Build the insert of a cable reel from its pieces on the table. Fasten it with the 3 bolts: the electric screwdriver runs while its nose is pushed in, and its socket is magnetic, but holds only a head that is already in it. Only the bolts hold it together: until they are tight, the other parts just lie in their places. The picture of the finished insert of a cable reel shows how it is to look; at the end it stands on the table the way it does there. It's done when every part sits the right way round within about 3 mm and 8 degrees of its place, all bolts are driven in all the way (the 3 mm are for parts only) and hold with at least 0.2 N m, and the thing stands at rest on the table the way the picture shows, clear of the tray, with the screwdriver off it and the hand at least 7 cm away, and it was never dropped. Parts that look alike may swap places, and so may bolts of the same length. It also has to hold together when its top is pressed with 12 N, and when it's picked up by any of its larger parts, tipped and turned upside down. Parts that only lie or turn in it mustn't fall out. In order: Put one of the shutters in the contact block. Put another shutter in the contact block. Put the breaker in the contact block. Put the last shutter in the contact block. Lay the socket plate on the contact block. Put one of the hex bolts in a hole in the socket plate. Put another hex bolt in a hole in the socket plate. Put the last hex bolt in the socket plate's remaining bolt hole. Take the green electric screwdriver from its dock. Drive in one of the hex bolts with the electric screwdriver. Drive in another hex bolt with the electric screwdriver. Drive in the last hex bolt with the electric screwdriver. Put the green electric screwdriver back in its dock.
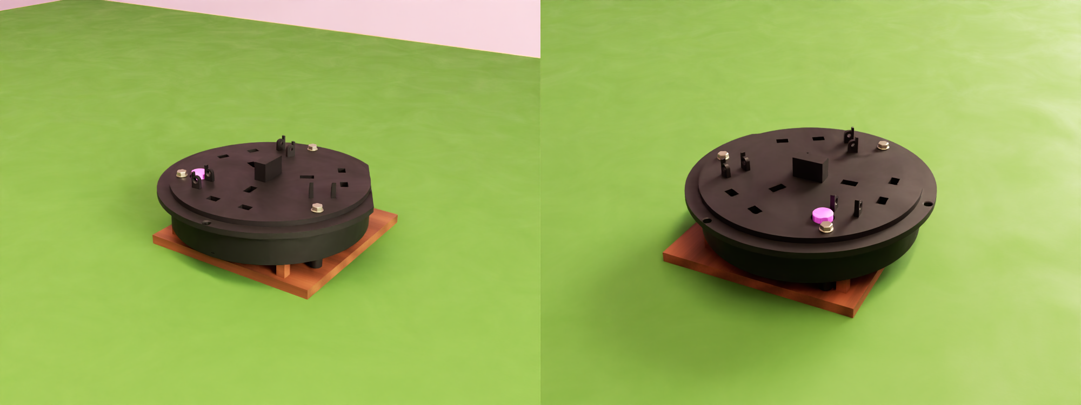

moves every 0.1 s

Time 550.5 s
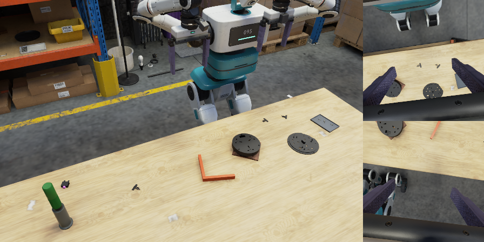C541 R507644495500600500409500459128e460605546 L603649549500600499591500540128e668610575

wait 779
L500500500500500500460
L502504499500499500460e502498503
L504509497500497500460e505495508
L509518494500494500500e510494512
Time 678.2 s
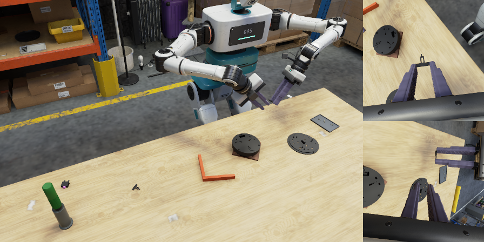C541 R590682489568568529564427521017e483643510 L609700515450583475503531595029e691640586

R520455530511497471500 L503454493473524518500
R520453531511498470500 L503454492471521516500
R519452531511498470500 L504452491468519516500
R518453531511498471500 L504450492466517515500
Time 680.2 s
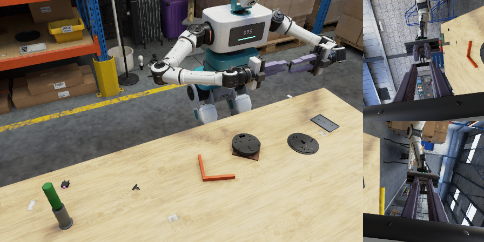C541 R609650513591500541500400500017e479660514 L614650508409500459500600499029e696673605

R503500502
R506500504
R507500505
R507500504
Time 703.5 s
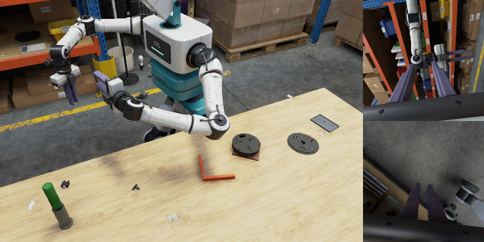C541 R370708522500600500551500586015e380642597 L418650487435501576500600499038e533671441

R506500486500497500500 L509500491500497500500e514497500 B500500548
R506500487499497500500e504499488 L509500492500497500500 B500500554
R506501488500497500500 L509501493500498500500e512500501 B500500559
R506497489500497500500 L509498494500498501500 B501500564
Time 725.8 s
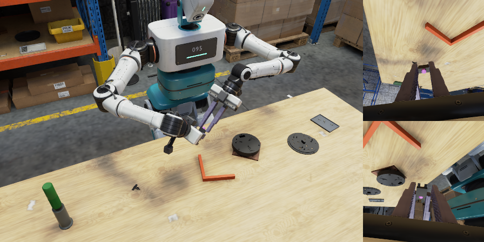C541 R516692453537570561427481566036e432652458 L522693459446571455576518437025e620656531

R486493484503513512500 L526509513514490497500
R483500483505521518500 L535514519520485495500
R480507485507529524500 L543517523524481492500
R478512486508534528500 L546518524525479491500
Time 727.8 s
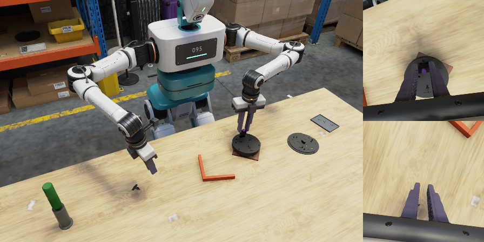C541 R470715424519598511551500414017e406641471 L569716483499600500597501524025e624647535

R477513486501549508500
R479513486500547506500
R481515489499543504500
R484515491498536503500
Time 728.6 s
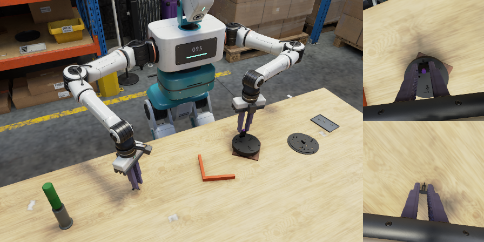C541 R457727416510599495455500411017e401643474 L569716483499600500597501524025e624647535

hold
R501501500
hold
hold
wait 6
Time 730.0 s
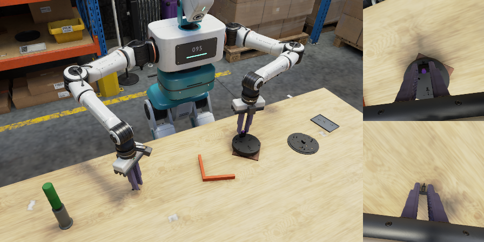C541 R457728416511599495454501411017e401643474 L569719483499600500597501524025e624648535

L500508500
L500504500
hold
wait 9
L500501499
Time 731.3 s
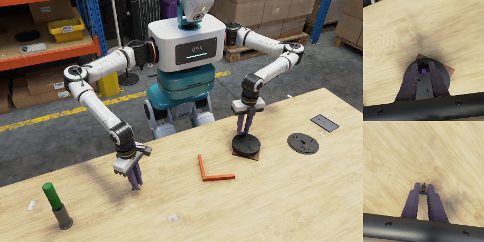C541 R457728416511599495454501411017e401643474 L569720483499600500597501524025e624649535

L500501500
hold
L500501501
hold
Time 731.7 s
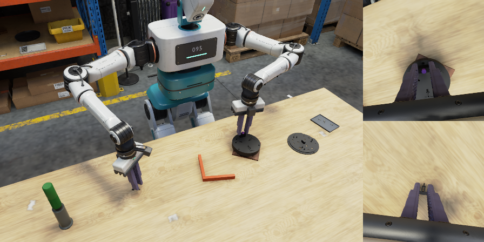C541 R457728416511599495454501411017e401643474 L569721483499600500597501524025e624649535

hold
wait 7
L500501500
L500505500
L500506501
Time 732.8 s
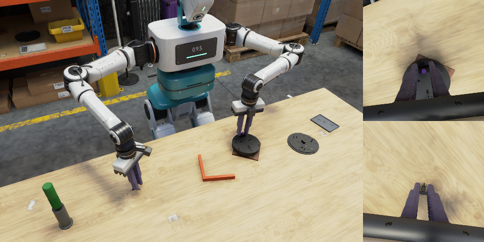C541 R457728416511599495454501411017e401643474 L569722483499600500597501524025e624649535

hold
L500501500
hold
hold
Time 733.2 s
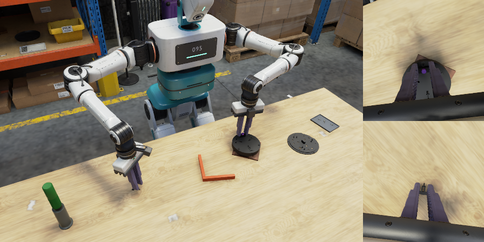C541 R457728416511599495454501411017e401643474 L569723483499600500597501524025e624650535

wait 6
L500501500
L500503500
L500504500
L500505500
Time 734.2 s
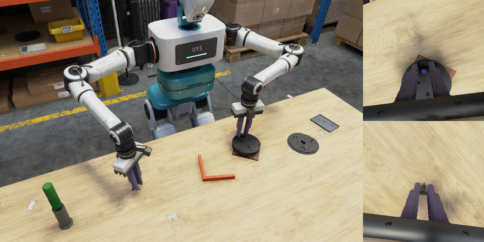C541 R457728416511599495454501411017e401643474 L569723483499600500597501524025e624650535

L500504500
L500502500
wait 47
L500501500500500500515
L500501500500500500506
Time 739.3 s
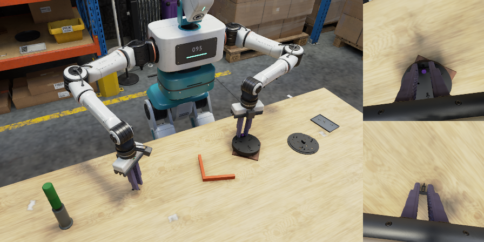C541 R457728416511599495454501411017e401643474 L569724483499600500597501524025e624651535

hold
hold
hold
hold
hold
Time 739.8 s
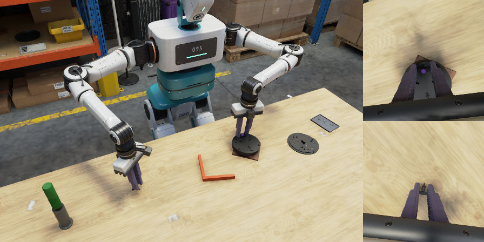C541 R457728416511599495454501411017e401643474 L569724483499600500597501524031e624651535

R500504499 L500498500
R501508499500501501500 L500495500500499500500
R501510499 L502490499500497500500
R501509499 L505486499500494500486
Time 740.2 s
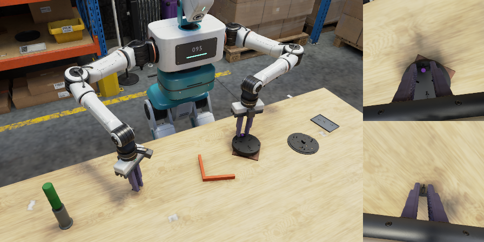C541 R457730416510599495454500411017e402644473 L569723483499600500597501525031e624650535

R501506499e502498499 L513486499500484500500
R500502499499500500490 L520489499500473500500
L528495498500462500500
L534499497500455500500
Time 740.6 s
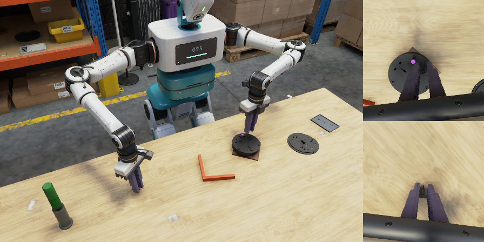C541 R457732416510599494454500411014e403643473 L578717482499600500580501560017e627648539

L536501498500453500500
L536502498501454500500
L536503499501453499500
L536503499500451499500
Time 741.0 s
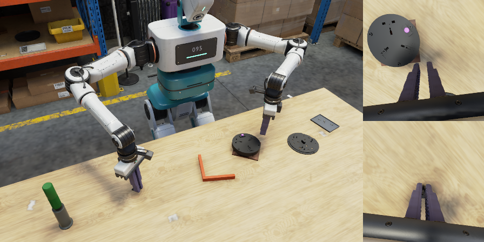C541 R457732415510599494454500411008e403643473 L594718481500600500520500598017e631648546

L537503498499450499500
L538503497500450500500
L537503497500452500500e504498509
L535502497500454499500
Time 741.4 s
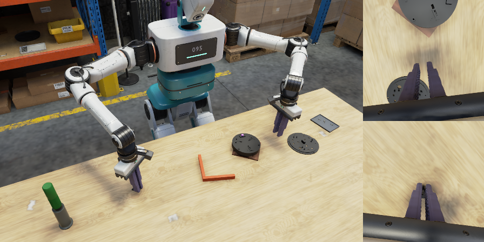C541 R457732415510599494454500411008e403643473 L610720480499600500448499585017e634649551

L535501497500453499500
L536502497500451499500
L538503497500450499500
L539502498500451500500
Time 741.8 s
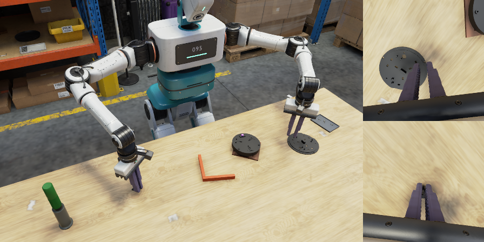C541 R457732415510599494454500411008e403643473 L626720478500600501404500528017e634649553

L535501498499456500500
L528501499499463499500
L520501499500474499500
L513501499500483499500
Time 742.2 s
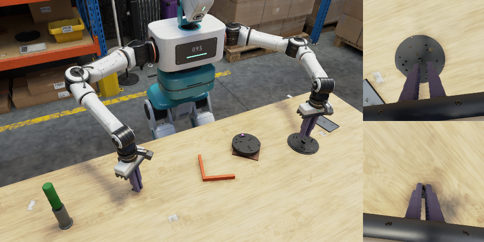C541 R457732415510599494454500411008e403643473 L639721478499600500404499472017e634650553

L506500499500491499500
hold
hold
L500500500
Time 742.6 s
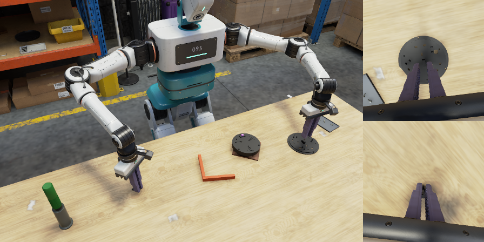C541 R457732415510599494454500411008e403643473 L640721478500600500407500465017e634650553

hold
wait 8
R501497500
R501494500500499500500
R503490501500495500500
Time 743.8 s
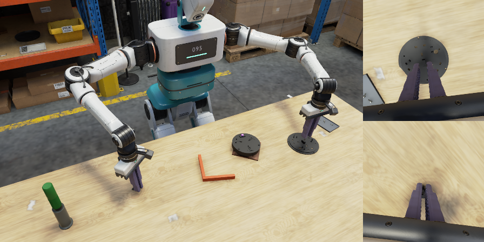C541 R457731415510599494454500411008e403643473 L640721478500600500406500465017e634650553

R506486503499488500500
R512485507498477501500
R518486511497466503500
R524488513497458503500
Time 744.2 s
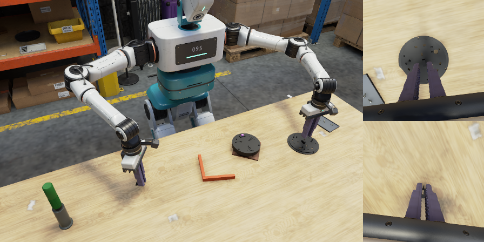C541 R463725419510599495486496401008e403641473 L640721478500600500406500465017e634650553

R528490514496453503500
R528492515496451503500e513493491
R528493515496450503500
R529493516496449503500
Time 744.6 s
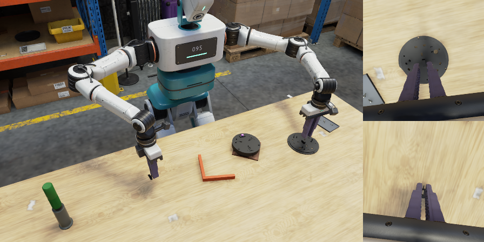C541 R475721425508600495556492418008e408639469 L640721478500600500406500465017e634650553

R530493517496447503500
R530494517497447503500
R529496516497449503500e520494490
R529496515497450502500
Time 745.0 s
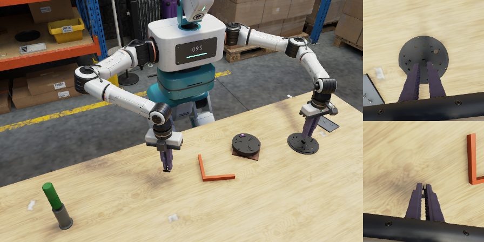C541 R488718432506600496598493483008e416637465 L640721478500600500406500465017e634650553

R529494516497450502500
R529495516497450502500
R529496515498450502500e523496491
R529497515498451502500
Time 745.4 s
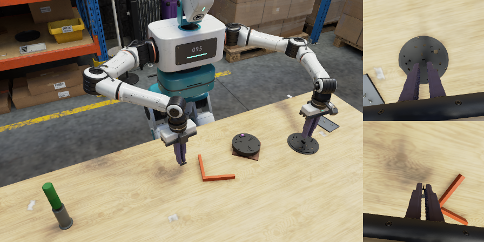C541 R499716438506600496588497548008e425636461 L640721478500600500406500465017e634650553

R529497515497451501500
R528497516498450501500
R528497517498450502500e527496495
R530497517498450502500
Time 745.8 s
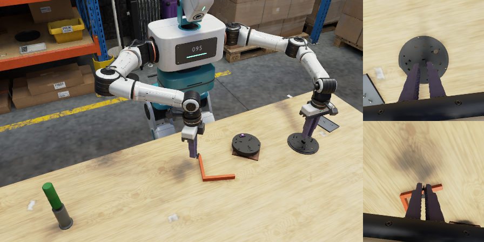C541 R513715446505600497522502598008e437635458 L640721478500600500406500465017e634650553

R531497516498450501500
R529498515498450501500
R528498515498450501500
R529498515498450501500
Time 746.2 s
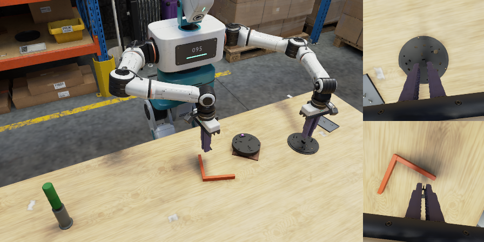C541 R526714452504600498448504585008e449636456 L640721478500600500406500465017e634650553

R529499515498450502500e531499501
R529499516499450502500
R529500516499450501500
R530500517499448500500
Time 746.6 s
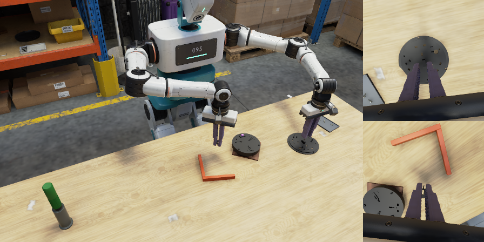C541 R539714459503600499403503526008e463636457 L640721478500600500406500465017e634650553

R532501517499446501500
R532500517499447501500
R530501517499449501500
R529502516499450500500e531502511
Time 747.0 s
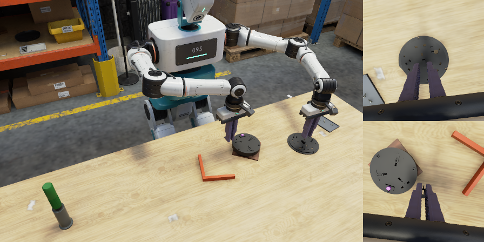C541 R553714466502600500414501449008e477639460 L640721478500600500406500465017e634650553

R528504515499451500500
R524507512500457500500
R519510510500466500500
R512513506500477500500
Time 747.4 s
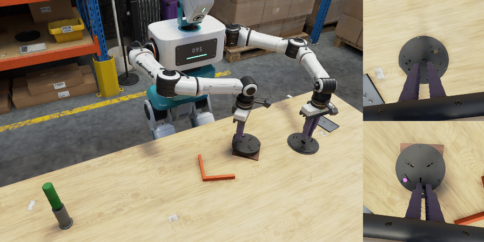C541 R564717472501600501462501407008e489642464 L640721478500600500406500465017e634651553

R506513503499488500500
R502511501499495500500
R500507500
R500504500
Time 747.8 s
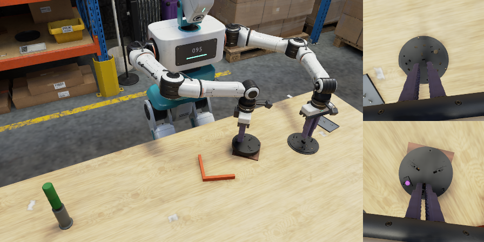C541 R565721473500600500474500404008e491644465 L640721478500600500406500465017e634651553

hold
R500500500
hold
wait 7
R500502500501500501500
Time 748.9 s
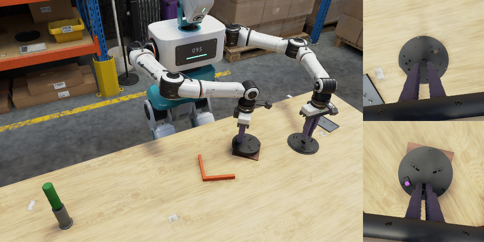C541 R565722473501600500473500404008e491645465 L640721478500600500406500465017e634651553

R500506500502500502500
R500506500
hold
R500500500
hold
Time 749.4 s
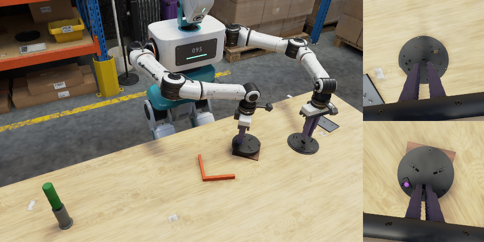C541 R565724473499600502473502404008e492646466 L640721478500600500406500465017e634651553

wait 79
R500501500
R500502500
hold
R500502500500500500507
hold
hold
hold
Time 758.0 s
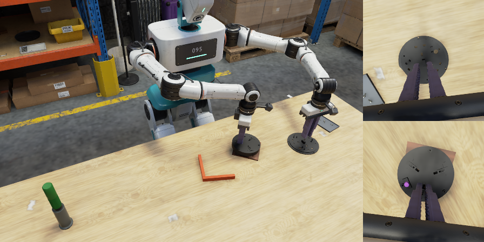C541 R565724473499600502473501404008e492646466 L640721478500600500406500465017e634651553

hold
hold
R500501499 L500502500
R500497499 L499507500
